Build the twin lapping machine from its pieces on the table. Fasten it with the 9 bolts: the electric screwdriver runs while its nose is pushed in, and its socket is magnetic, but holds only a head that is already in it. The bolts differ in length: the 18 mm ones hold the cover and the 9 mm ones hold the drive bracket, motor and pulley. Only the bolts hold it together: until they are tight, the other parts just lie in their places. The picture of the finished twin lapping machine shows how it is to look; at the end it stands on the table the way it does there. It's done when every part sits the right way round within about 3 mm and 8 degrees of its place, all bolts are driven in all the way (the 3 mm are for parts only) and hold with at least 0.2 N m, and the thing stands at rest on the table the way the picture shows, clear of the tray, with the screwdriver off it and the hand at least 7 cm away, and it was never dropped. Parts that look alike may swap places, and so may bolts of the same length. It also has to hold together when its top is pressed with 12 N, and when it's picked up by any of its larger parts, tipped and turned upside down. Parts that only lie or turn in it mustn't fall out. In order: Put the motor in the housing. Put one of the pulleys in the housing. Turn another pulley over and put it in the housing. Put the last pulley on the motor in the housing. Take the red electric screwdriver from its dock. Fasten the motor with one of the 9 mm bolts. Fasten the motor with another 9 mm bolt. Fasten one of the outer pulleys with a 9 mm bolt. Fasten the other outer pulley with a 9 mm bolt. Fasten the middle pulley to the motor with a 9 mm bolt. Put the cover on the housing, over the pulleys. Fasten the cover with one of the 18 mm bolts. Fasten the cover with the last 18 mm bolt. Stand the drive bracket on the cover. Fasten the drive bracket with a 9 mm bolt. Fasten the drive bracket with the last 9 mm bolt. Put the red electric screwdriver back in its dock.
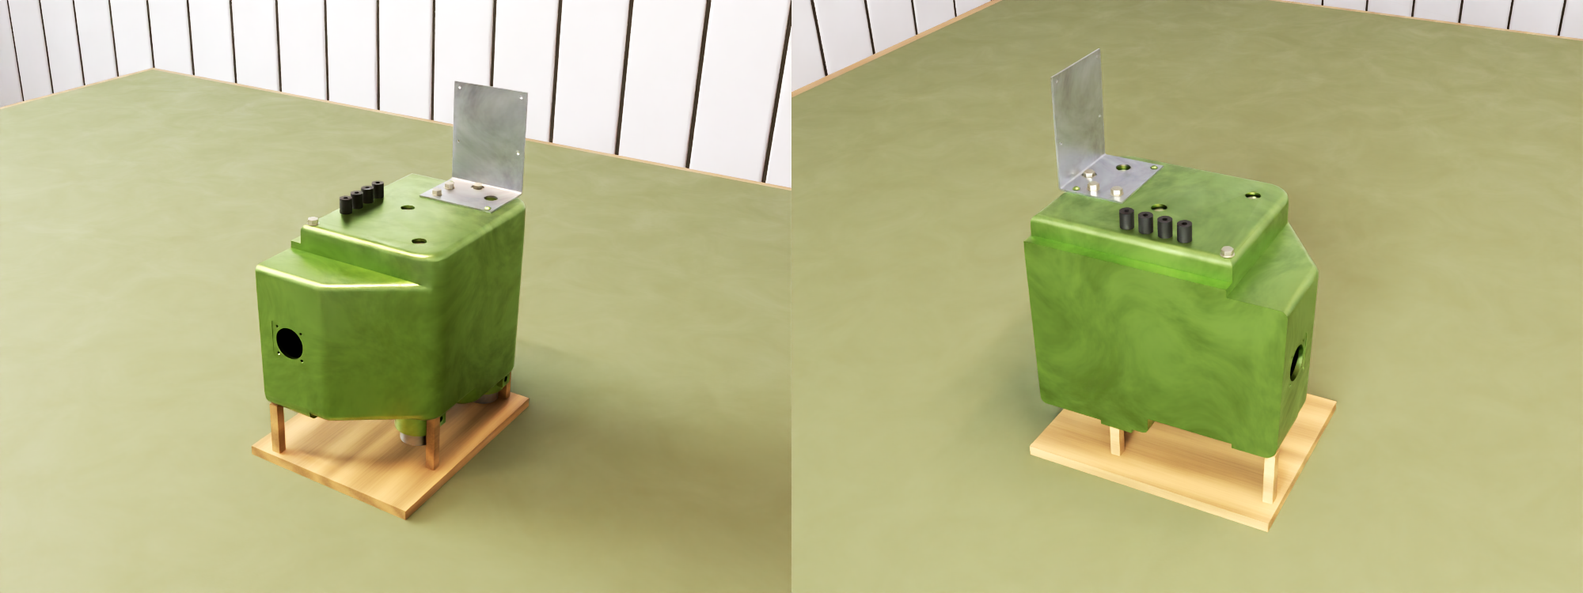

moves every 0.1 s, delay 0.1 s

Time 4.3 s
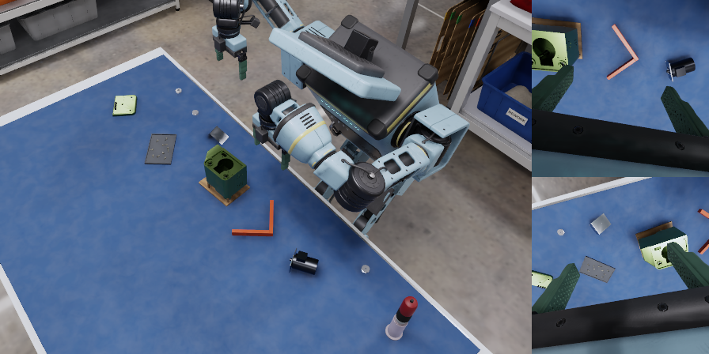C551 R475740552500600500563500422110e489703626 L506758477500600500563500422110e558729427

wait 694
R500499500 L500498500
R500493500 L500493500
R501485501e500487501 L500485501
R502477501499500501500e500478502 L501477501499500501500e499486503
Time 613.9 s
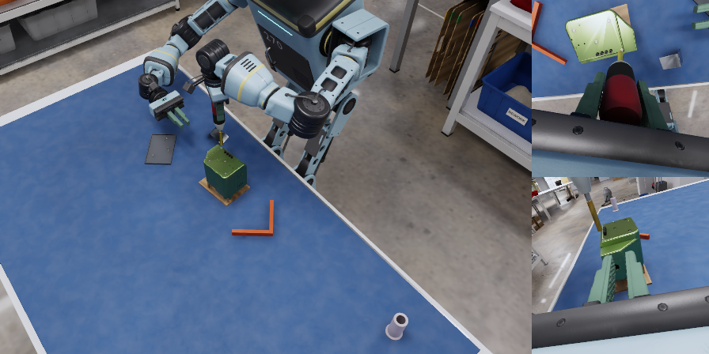C551 R435789538566514426425503434014e425777651 L466758518500600500467500594037e531719479

R505498499515501492500 L526481486e529477490
R505498499516501491500 L529479484
R504496499516501491500 L528478485
R505498500516500491500 L524482487
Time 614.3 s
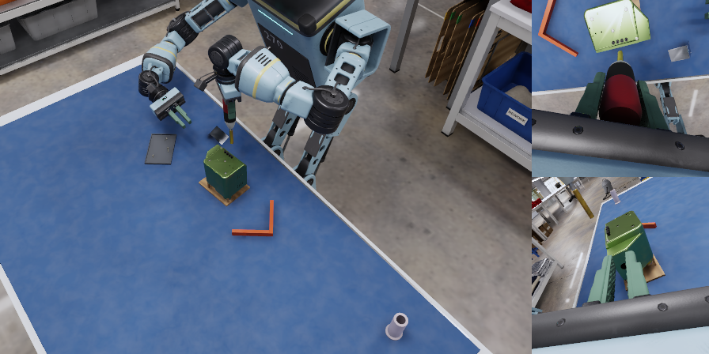C551 R436787538567521429426525437014e422772650 L476750513500600499467500595037e542711475

R505499500516501491500 L517486490e519491496
R504500500517502491500 L511491494
R503502500517503492500 L505494498
R502503500517504492500
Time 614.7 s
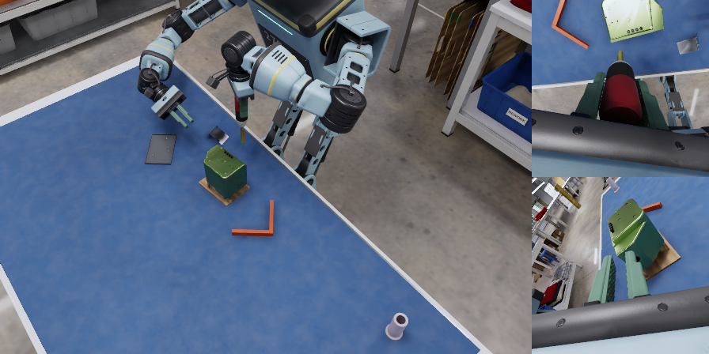C551 R439787537569529434430549448014e419767649 L485745508500600500467500595037e550708473

R502505500517504492500 L500499500
R503505500517504492500
R503505500517504493500
R502505501517504493500
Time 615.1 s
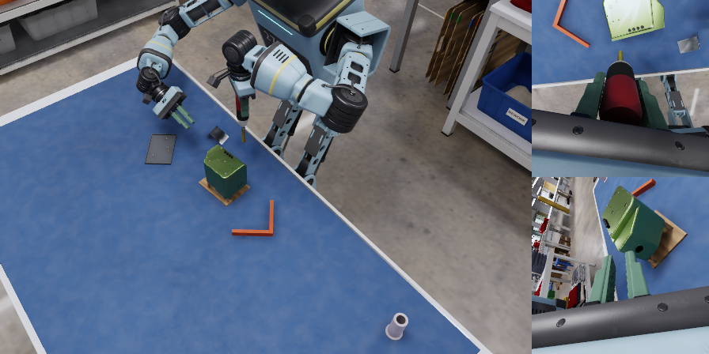C551 R440789537569537438434568467014e416763647 L485744508500600500467501595037e551708473

R501506501517505493500
R501507501517506494500
R500506501517507495500
R500506502517507495500
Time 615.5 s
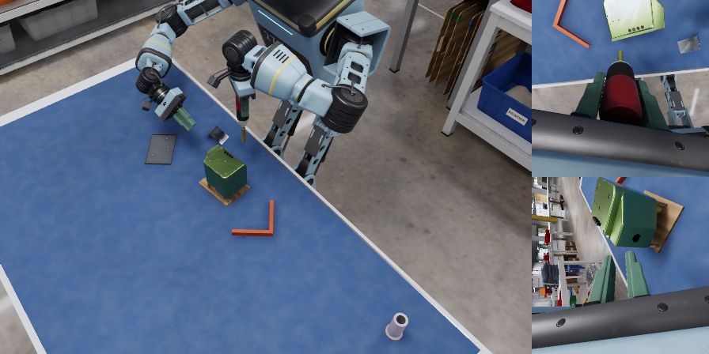C551 R440791538569545444440580491014e414759644 L485744508500600500467501595037e551708473

R499506502516507495500
R500507501516507495500
R500507501517507495500
R500507502517508495500
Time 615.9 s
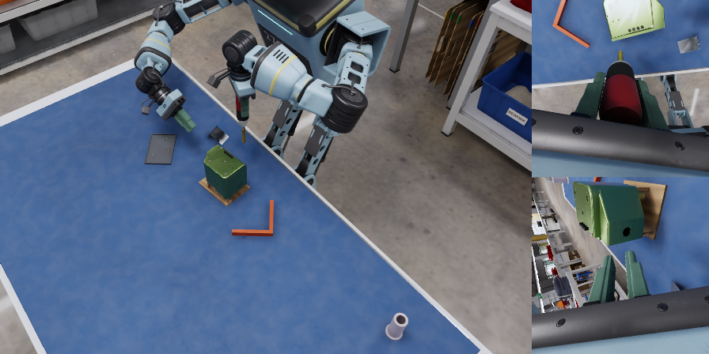C551 R440794538567554449447583517014e413755642 L485744508500600500467501595037e551708473

R499507502516509496500
R499507502515510496500
R498507502515510497500
R498508502516510497500
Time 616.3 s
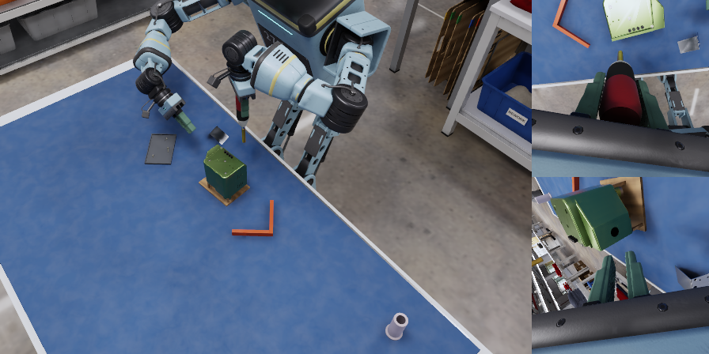C551 R440797539564561454456579544014e412751640 L485744508500600500467500595037e551708473

R497508502516510497500
R497508503516510497500
R496507503515511498500
R496507502515512498500
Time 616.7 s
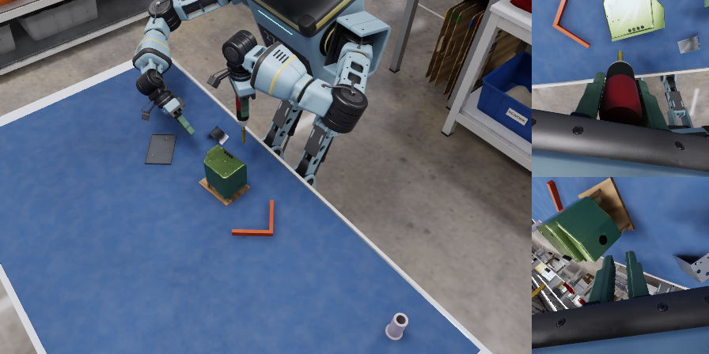C551 R439800540561569460468567567014e411747637 L485744508500600500467501595037e551708473

R495507502514512499500e497488493
R495507502514512499500 Le501496500
R495506502514513499500
R495506502514513499500
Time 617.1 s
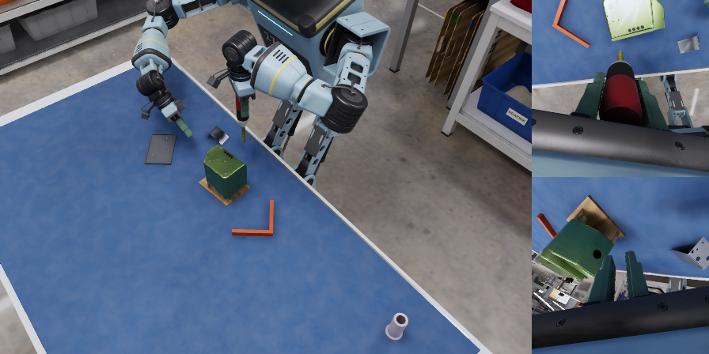C551 R437803541555576465483551584014e410743634 L485744508500600500467500595037e551708473

R494506502514513500500
R494508502514514500500
R494507502512514500500
R493507503512514501500
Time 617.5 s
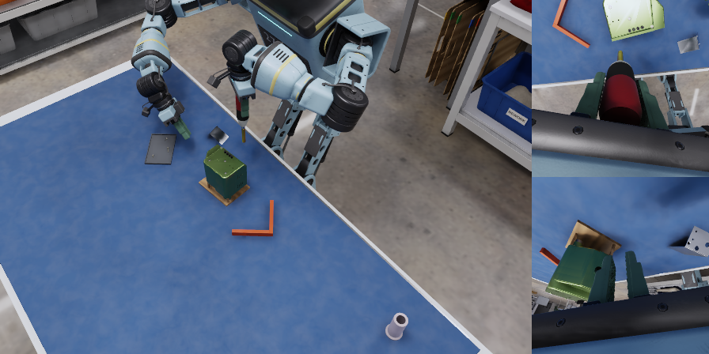C551 R435806541549582471502532595014e410740631 L485744508500600499467501595037e551707473

R493507503512515502500
R493506502511515502500
R493506502511515501500
R492506502511515501500
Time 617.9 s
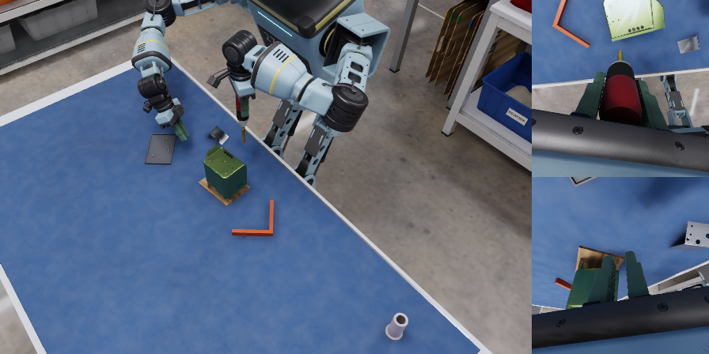C551 R432809542542588476523516596014e410736628 L485744508500600499467501595037e551707473

R492507503511515502500
R493507503510516503500
R491506503509516503500
R491506503509516503500e503491492
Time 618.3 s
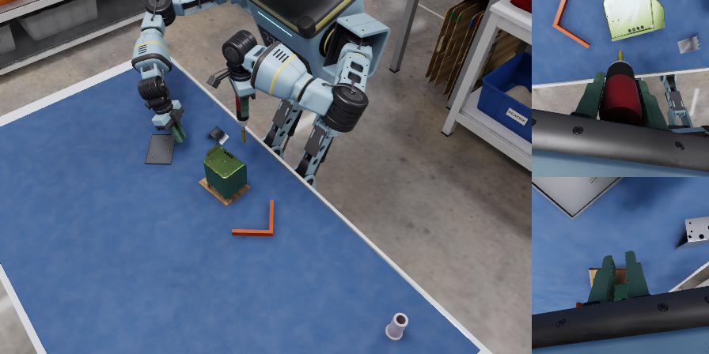C551 R428812543534592481544502590014e410734625 L485744508500600500467500595037e551707473

R490506503509517503500
R490506502508517504500
R491508504508517504500
R491505503508517504500
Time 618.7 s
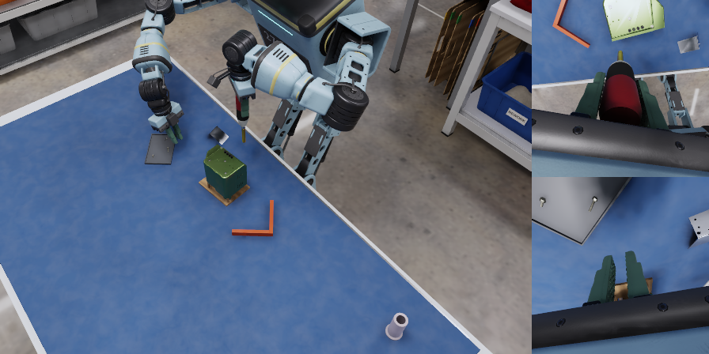C551 R424815544526596486565494575014e412731622 L485744508500600500467501595037e551707473

R490506502507517504500 L500498500
R490508502506517505500
R490509502506517505500
R489510502505517505500
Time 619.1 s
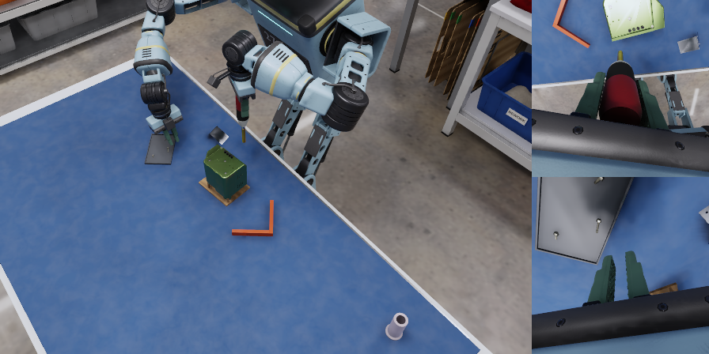C551 R420818545516598491583492555014e413729619 L485744508500600500467501595037e551707473

R489510502505517506500
R490510502505518506500
R491510501504517505500
R493510502504515505500e507494485
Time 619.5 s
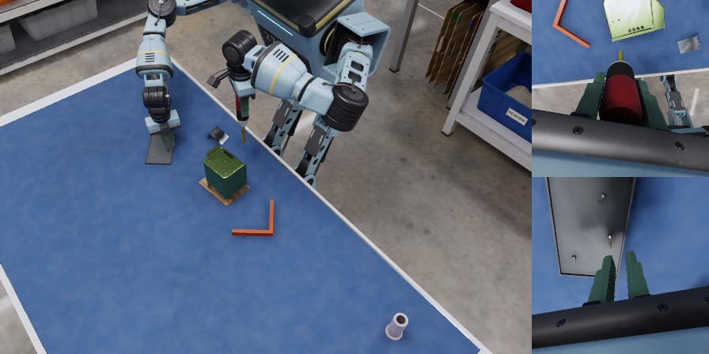C551 R416821546507600495594495535014e415729615 L485744508500600499467501595037e551707473

R496509502503510503500e511482478
R496504500502507502500e514475475
R496501500501504502500
R498500501e504493494
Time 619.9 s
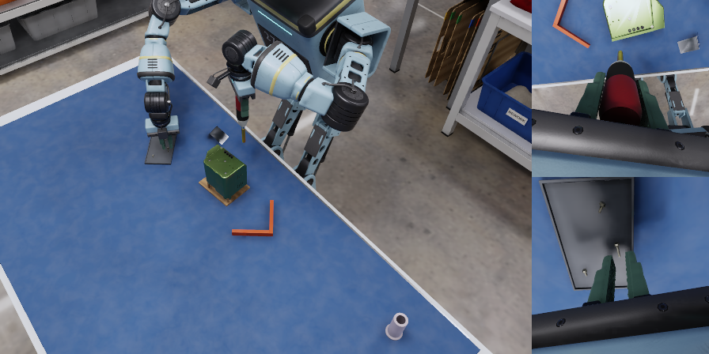C551 R413826546501600499599499515014e419723606 L485744508500600499467501595037e551707473

hold
hold
hold
hold
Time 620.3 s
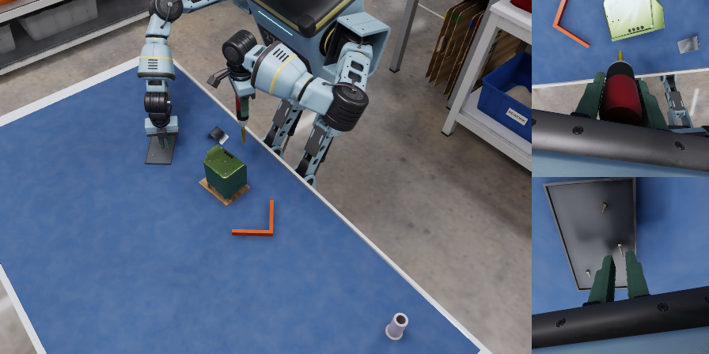C551 R412826546500600500599500514014e420721605 L485744508500600499467501595037e551707473

hold
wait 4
R500501500500500500503
R500502500
R500504500500499500497e499506502
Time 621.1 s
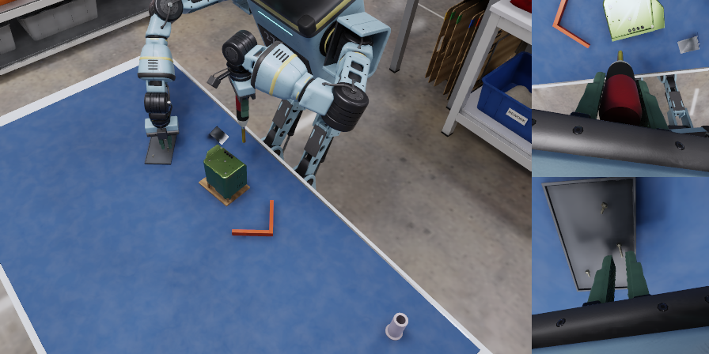C551 R412826546500600500599500514014e420721605 L485744508500600500467500595037e551707473

R500505500
R500505500500499500500
R501505500
R500505500500499500500e499508503
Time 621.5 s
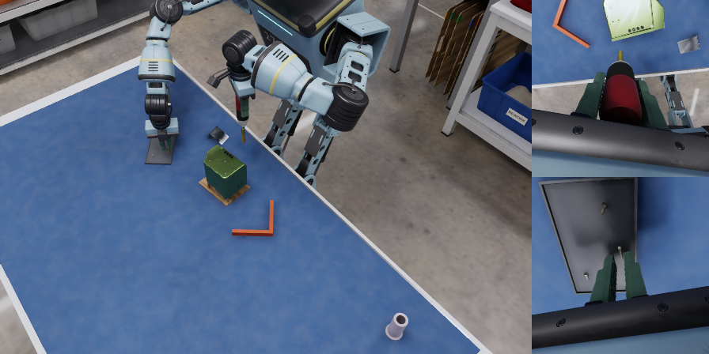C551 R412828546500600500599500515011e420724605 L485744508500600500467501595037e551707473

R500505500
R499505500500500500503
R500506500
R501505500500500500495e498507503
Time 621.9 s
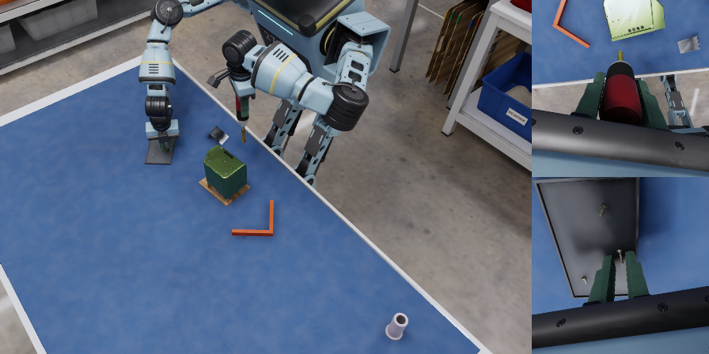C551 R412830546500600500599500516015e420727606 L485744508500600500467501595037e551707473

R500500500e500500500
hold
hold
hold
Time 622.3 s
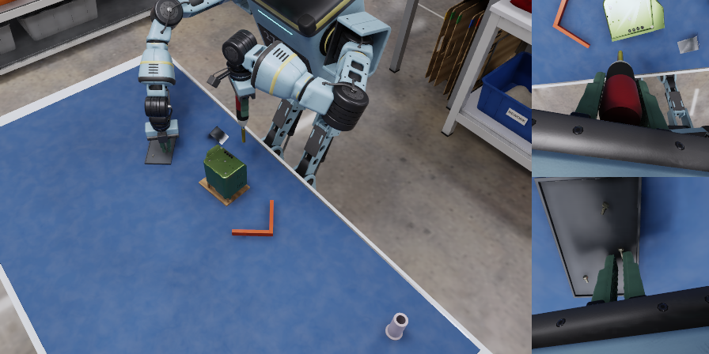C551 R412830546500600500599500516009e420727606 L485744508500600499467501595037e551706473

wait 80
R501500500
hold
R501501500
R501502500
R501504500
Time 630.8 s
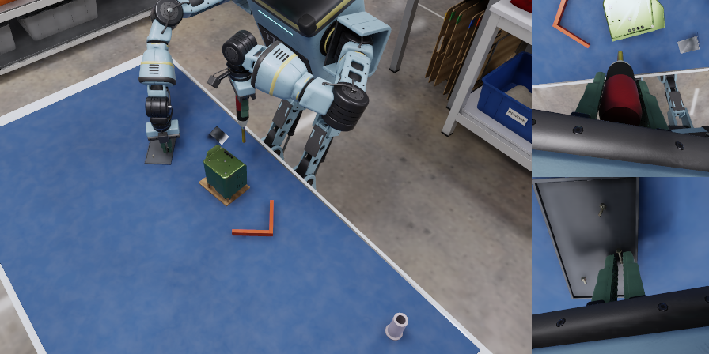C551 R412830546500600500599500516009e420727605 L485744508500600500467500595037e551707473

R501504500
R500503500e499506503
R500500500e500500500
hold
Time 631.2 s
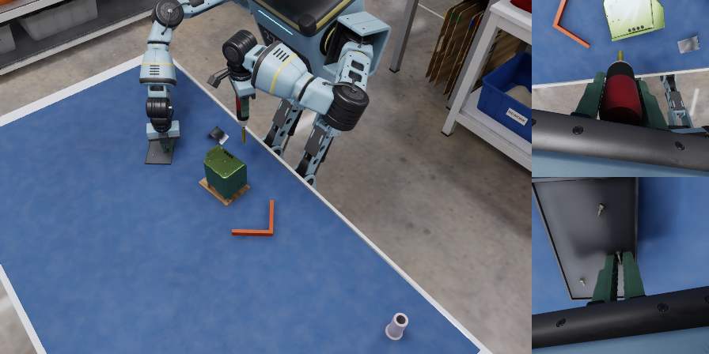C551 R413831546500600500599500516009e420728606 L485744508500600499467500595037e551707473

hold
hold
hold
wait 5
R500500500500500500491
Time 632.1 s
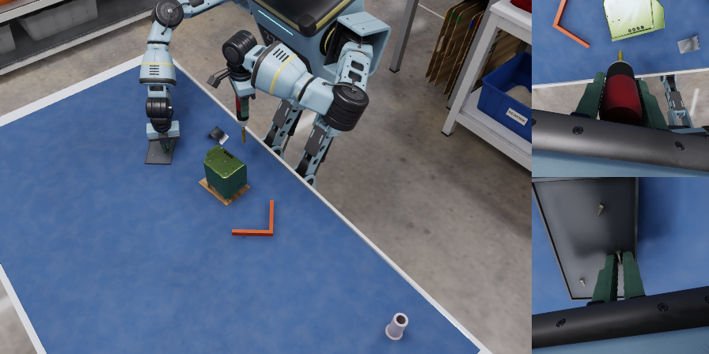C551 R413831546500600500599500516009e420728605 L485744508500600500467500595037e551707473

hold
hold
hold
hold
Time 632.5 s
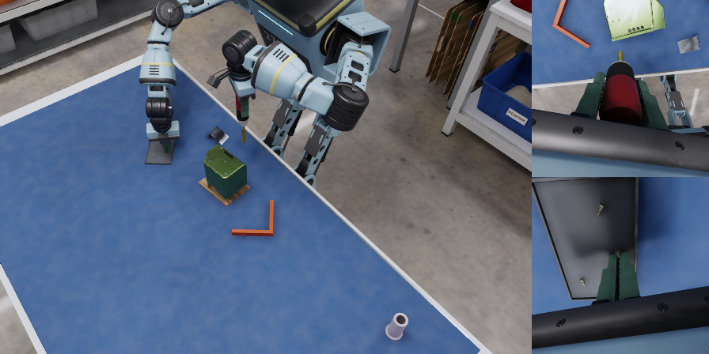C551 R413831546500600500599500516001e420728605 L485744508500600500467500595037e551707473

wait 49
R501499501 L499499501
R500496501 L496499503500498500500
R499493501499499500500 L490499505500496500500
R501489500499497498500 L481500509500493500500
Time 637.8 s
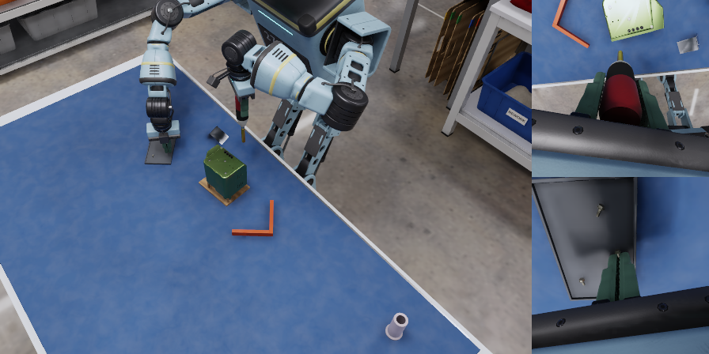C551 R413831546500600500599500516001e420727605 L484744509500600500466500594037e550706473

R502486499500494497500 L472500514500490500500
R503488498499489495500 L465501517500488500500
R505492498499486494500 L462501518500486500500
R505495499499484493500 L461500519500486500500
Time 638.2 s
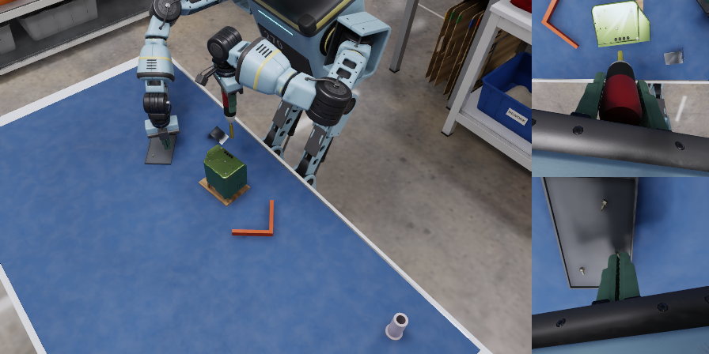C551 R413825546504600499597496525001e418725608 L473745514500600500454500589037e539705477

R505496498498483492500 L461499520499485501500
R505496498498483492500 L461500520499485501500
R506496499498483492500 L461500520500486501500
R505495499498483493500 L465500518500487500500
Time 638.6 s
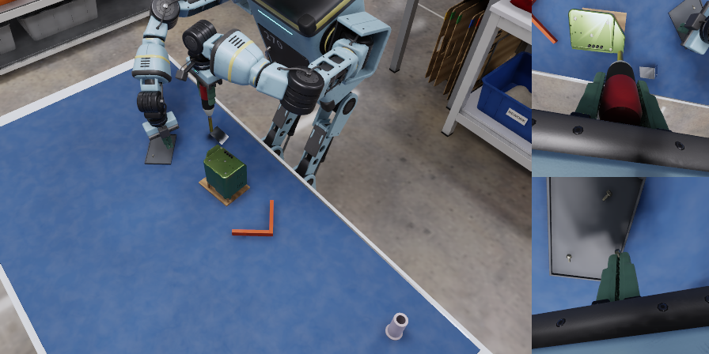C551 R416823545516599499587487548001e417728610 L456745522501600499435501576037e523704486

R505495499499483493500 L471499515500489500500
R506495499499483492500 L479499510500492501500
R506495499498483492500 L487499506500495501500
R506495499498483492500 L494499502
